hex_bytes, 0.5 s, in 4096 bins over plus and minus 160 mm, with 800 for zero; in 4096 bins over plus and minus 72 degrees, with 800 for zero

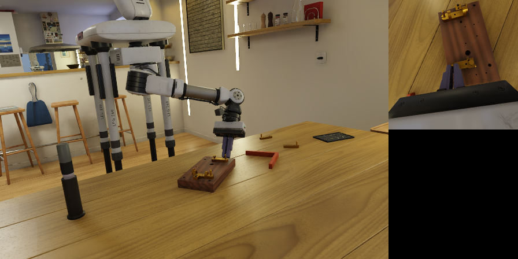R 91 340 964, -23 83 -52, -91 1 42, 5. Base. Camera 399, -2 24 97, 100 7 0

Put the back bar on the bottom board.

7D980383B800800800FFF800800800
